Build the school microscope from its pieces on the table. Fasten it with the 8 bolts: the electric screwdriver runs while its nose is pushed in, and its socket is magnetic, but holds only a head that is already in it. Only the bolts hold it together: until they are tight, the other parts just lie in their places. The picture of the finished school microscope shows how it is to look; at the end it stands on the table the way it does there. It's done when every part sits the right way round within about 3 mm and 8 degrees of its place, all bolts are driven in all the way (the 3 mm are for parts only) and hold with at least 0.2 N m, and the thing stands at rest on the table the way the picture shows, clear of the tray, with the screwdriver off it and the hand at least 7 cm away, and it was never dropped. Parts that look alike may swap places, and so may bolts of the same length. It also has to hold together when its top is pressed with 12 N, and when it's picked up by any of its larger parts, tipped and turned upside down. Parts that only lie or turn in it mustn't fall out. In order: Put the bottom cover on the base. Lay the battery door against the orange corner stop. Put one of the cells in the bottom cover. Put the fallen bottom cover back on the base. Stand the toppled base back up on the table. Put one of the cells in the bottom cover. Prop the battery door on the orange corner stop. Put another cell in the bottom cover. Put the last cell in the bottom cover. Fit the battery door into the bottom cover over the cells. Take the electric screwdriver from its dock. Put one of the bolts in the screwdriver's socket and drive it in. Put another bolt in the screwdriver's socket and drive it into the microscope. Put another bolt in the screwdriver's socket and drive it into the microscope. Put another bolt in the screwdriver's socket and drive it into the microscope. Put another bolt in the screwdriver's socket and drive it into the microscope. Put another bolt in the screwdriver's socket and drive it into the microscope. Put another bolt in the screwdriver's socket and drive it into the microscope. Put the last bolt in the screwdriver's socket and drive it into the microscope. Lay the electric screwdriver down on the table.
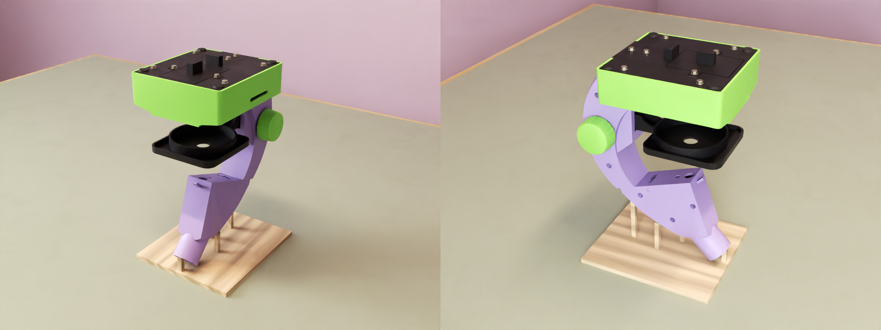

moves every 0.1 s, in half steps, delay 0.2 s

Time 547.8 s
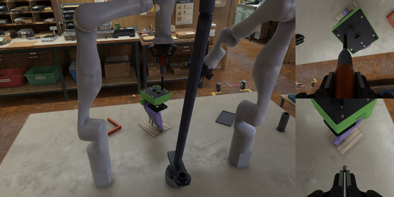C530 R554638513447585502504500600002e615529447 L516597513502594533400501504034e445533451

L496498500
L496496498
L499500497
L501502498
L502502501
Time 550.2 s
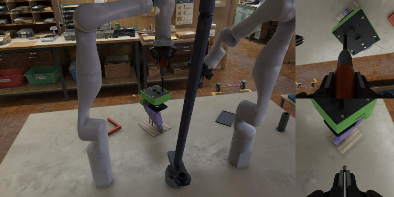C530 R554638513447585502504500600002e615529447 L516599512502594533400501504034e445533451

L499512502
L499514502
L499514502497500501500
L499514502
hold
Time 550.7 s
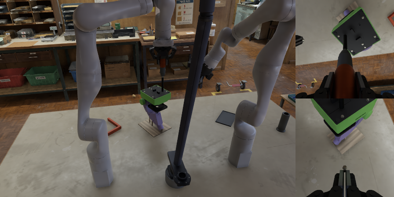C530 R554638513447585502504500600002e615529447 L516600512502594533400501504034e445533451

L500516500
hold
hold
L497516501
hold
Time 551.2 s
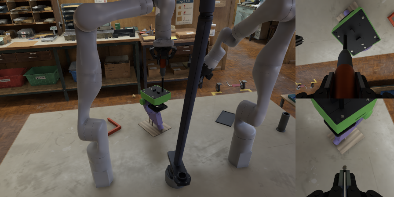C530 R554638513447585502504500600002e615529447 L516600512502594533400501504034e445533451

L497518501
L500518500
hold
hold
hold
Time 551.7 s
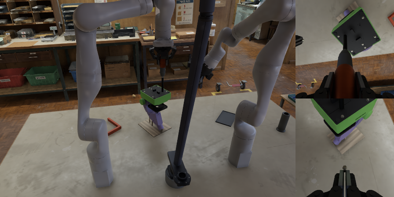C530 R554638513447585502504500600002e615529447 L516600512502594533400501504034e445533451

L497520501
hold
hold
hold
hold
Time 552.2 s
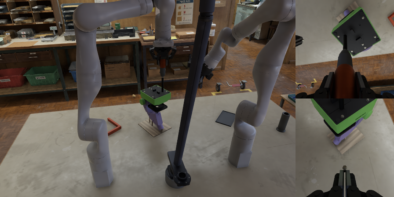C530 R554638513447585502504500600002e615529447 L516600512502594533400501504034e444533450

hold
hold
hold
hold
hold
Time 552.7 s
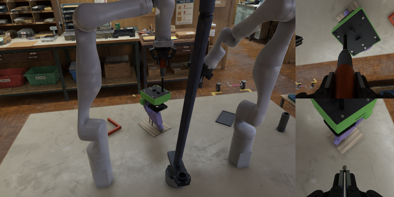C530 R554638513447585502504500600002e615529447 L516600512502594533400501504034e444533450

hold
L500518500
L500518500497502501500
hold
hold
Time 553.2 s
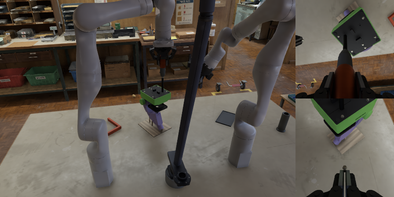C530 R554638513447585502504500600002e615529447 L516600512502594533400501504034e444533451

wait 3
L497512501
L497506501498498499500
L498500499498494499500
L500496500499494502500
L500496500499496502500
L500492500
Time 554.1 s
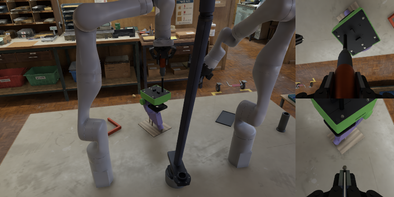C530 R554638513447585502504500600002e615529447 L516599512501594533400501501034e445533451

L498484499
L500476500
L504466500501500494500
L512458502500500487500
L520464504501502476500
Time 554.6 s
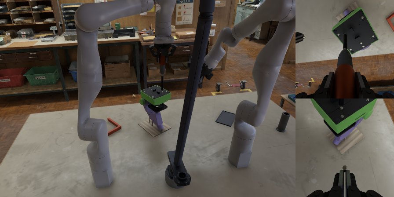C530 R554638513447585502504500600002e615529447 L516595512502594533400502500034e445533451

L529486504500504466500
L529500504500504462500
L522506501500504462500
L516514500498502465500
L514516499499502468500
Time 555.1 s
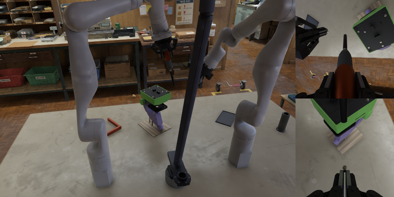C530 R554638513447585502504500600002e616529447 L523592513530590533405531503034e437530439

L512514499499502472500
L507510499500502479500
L502506501499500488500
hold
hold
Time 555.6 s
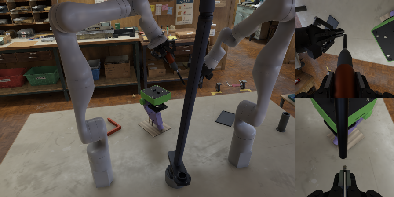C530 R554638513447585502504500600002e616529447 L525595513549581531414550504034e435529428

hold
hold
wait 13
L502502501
L504508500
L509514500
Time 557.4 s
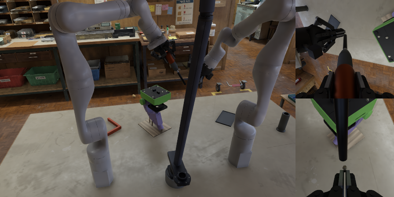C530 R554638513447585502504500600002e615529447 L526595513549581532414550504034e435529429

L512518499
L509516500
L507510499
L504504502
L501504503
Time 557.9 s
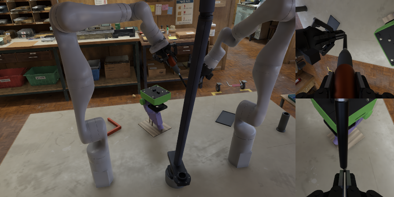C530 R554638513447585502504500600002e615529447 L528599513549581532414551504034e434529431

hold
hold
L499500497500500500500
hold
R500498500 L502500496
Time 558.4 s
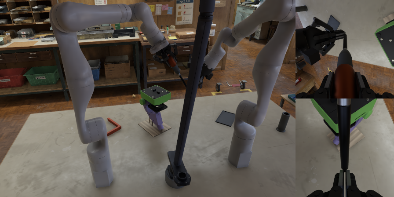C530 R554638513447585502504500600002e616529447 L528600514549581531414551504034e434529432

L503498499
L504498500
L504500502
hold
L501502503
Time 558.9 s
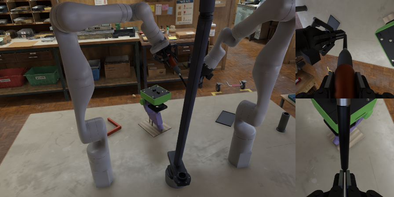C530 R554638513447585502504500600002e615529447 L528600514549581531414550504034e434529432

hold
L501504498
hold
hold
hold
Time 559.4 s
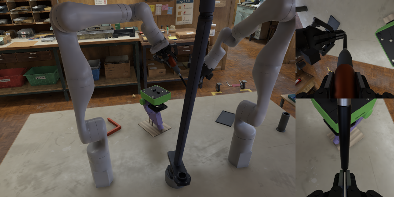C530 R554639513448585502504500600002e615529447 L528600514549581531414551504034e434529432

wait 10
L503506499
L504508500
L507512499
L507514499
L507512499
hold
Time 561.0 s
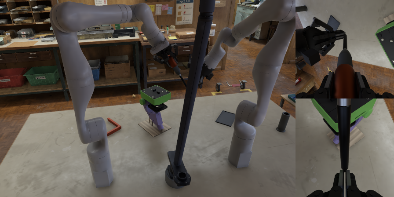C530 R555639513448585502504500600002e615529447 L529601514549581531414551504034e434530433

L500500500
R496496500 L499494497
L501492498
hold
L502494501
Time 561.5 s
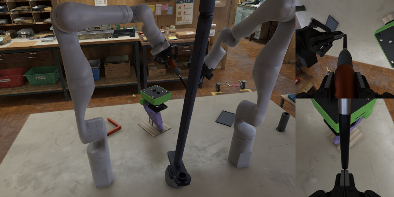C530 R554638513447585502504500600000e615529447 L528602513548582531413550503034e434529433

hold
R500500500 L500500500500500500500
hold
hold
hold
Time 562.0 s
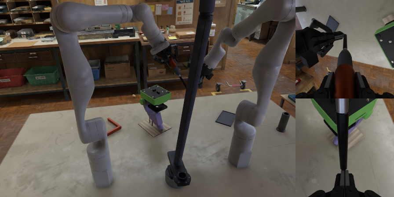C530 R554638513447585502504500600000e615529447 L529601513548582531413550504034e434529433

L500498500
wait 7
R500500500500500500511
hold
hold
hold
hold
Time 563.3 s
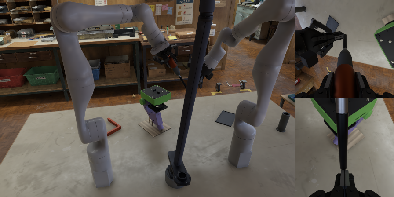C530 R554638513447585502504500600011e615529447 L528601513548582531413550504034e434529433

hold
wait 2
R504496500 L497494501
R513488500 L493484501
R527474501 L480472496500500504500
R538452500 L458462489501500514500
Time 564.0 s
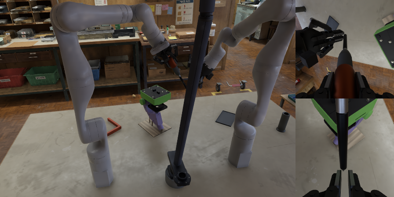C530 R555638513447585502504500600011e614529446 L528601513548582531413550504034e434529432

R544436498 L441456482503500524500
R542434497 L430460474503500533500
R538438497 L427468468503500542500
R529452497 L431480468502500547500
R519468499 L439494474502498544500e503502538
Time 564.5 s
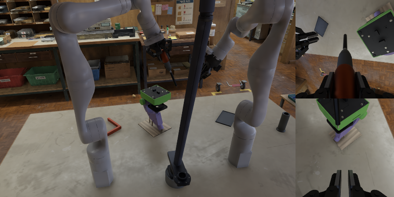C530 R565623513447585503505499600011e597529436 L514591509531589532405531505034e437529424

R510486498 L462510487498498533500
R504496500 L484520496498500521500
L497516501499500511500
L500506500
hold
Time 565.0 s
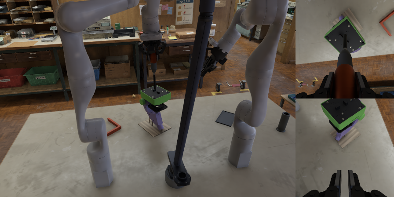C530 R569617513447585502504500600011e596529436 L504592504503594533400502504034e438529434

hold
hold
hold
hold
hold
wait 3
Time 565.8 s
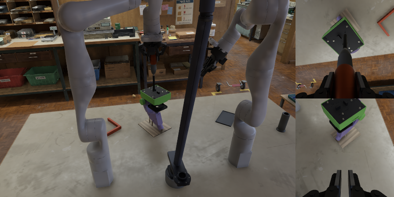C530 R569617512447585502504500600011e596529436 L504592504503594533400501504034e438529434

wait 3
L500506500
L499518497
L499524497
L501520498
L500510500
L499502502
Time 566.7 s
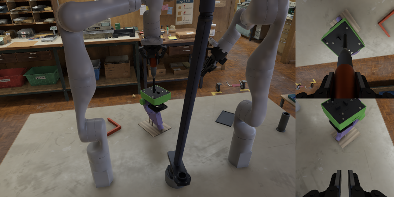C530 R569617512447585502504500600011e596529436 L504597504503594533400501504034e438529433

L499500502
hold
L501500498
L500498496
L502498496
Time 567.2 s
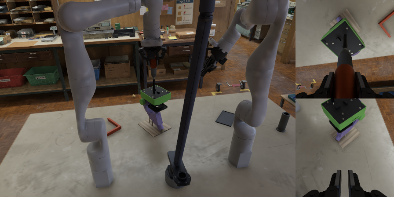C530 R569617512447585502504500600011e596529436 L504597504503594533400502504034e438529432

L504498500
L503500504
L500498504
hold
L498498499
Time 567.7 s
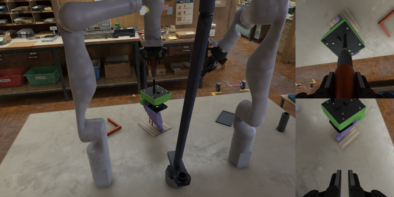C530 R569617512447585502504500600011e596529436 L504597504503594533400501504034e438529434

L498502499
L501502498
L503502499
hold
hold
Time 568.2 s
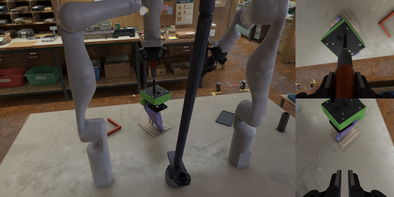C530 R569617512447585502504500600011e596529436 L504598504502594533400501504034e438529433

L500498500
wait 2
L500500500
L500502500
L500504500
L500506500
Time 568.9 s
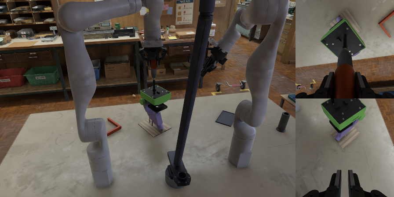C530 R569617512447585502504500600011e596529436 L504598504503594533400501504034e438529433

L500510500
L500512500
L500512500
hold
L500512500
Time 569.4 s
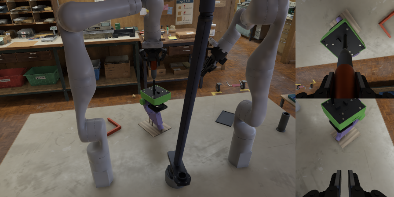C530 R569617512447585502504500600011e596529436 L504599504502594533400501504034e438529433

hold
hold
L500512500
hold
hold
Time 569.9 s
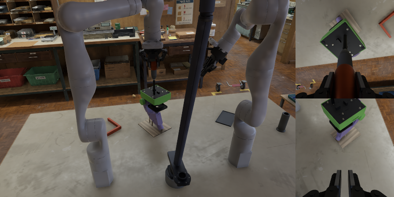C530 R569617512447585502504500600011e596529436 L504600504502594533400501504034e438529433

L500512500
hold
L500514500
hold
hold
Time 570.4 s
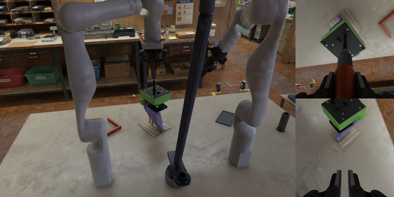C530 R569617512447585502504500600011e596529436 L504600504502594533400501504034e438529433

L500516500
hold
L499516502
hold
L499518502
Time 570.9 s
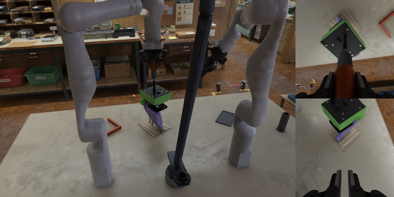C530 R569617512447585502504500600011e596529436 L504600504502594533400501504034e438529433

L499518502498500499500
hold
hold
L500520500
hold
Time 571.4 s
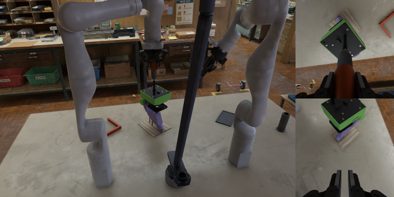C530 R569617512447585502504500600011e596529436 L504600504502594533400501504034e438529433

hold
hold
hold
hold
hold
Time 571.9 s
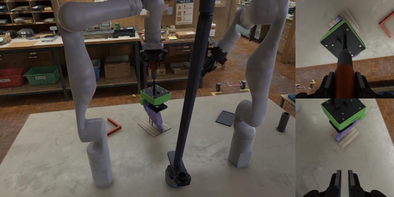C530 R569617512447585502504500600011e596529436 L504600504502594533400501504034e438529433

L499518502
hold
hold
hold
hold
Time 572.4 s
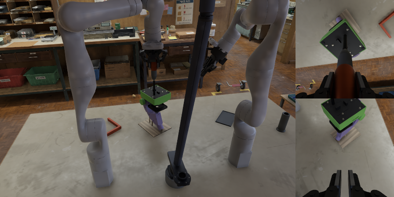C530 R569617512447585502504500600011e596529436 L504600504502594533400501504034e438529433

hold
hold
hold
hold
L500516500498502499500
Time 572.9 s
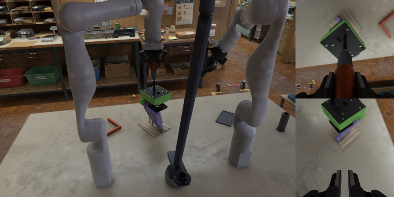C530 R569617512447585502504500600011e596529436 L504600504502594533400501504034e438529433

hold
hold
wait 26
L499514502
L499506502498496499500
L497500501498494499500
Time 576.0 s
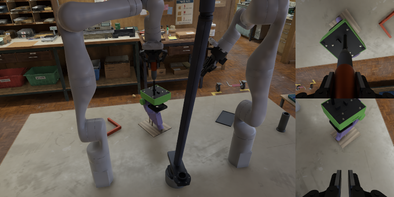C530 R569617512447585502504500600011e596529436 L504600504502594533400501504034e438529433

L498496499501494498500
L500494500
L502492501500498500500
L501484503
L502472501
